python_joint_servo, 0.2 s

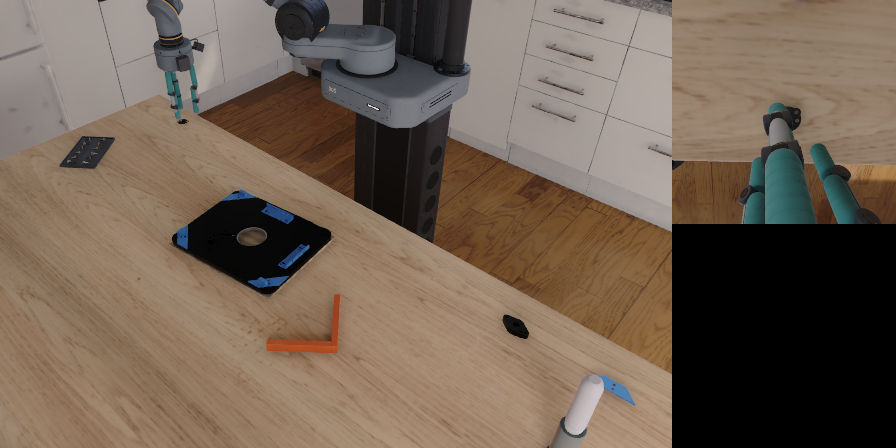R joints 55 13 49 100 -9 36 -125, 291 -492 805, 0 0 -100, 74 -68 0, 49. Torso joints 743. Base. Camera 1121 883 1651, -56 -52 -64, -68 73 0
arm.servo_j([0.967, 0.233, 0.857, 1.742, -0.160, 0.631, -2.189])
arm.gripper.move(0.049)
torso.move(0.743)
base.move(0.000, 0.000, 0.000)

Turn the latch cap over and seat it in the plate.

arm.servo_j([0.961, 0.237, 0.870, 1.748, -0.154, 0.609, -2.173])
